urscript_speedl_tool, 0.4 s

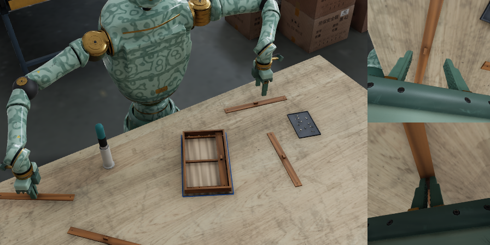R -628 1317 1014, -1 100 0, 7 0 100, 7. L 272 1277 1523, -1 100 0, 26 0 -97, 60. Base. Camera 1374, -4 69 72, 100 5 0

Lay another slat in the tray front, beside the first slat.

speedl(in_tool([0.002, 0.006, -0.202, -0.01, 0.00, -0.72]), a=5) # right
rq_move(254) # right
speedl(in_tool([0.000, 0.000, 0.000, 0.00, 0.00, 0.00]), a=5) # left
rq_move(116) # left
set_base([0.000, 0.000, 0.000])
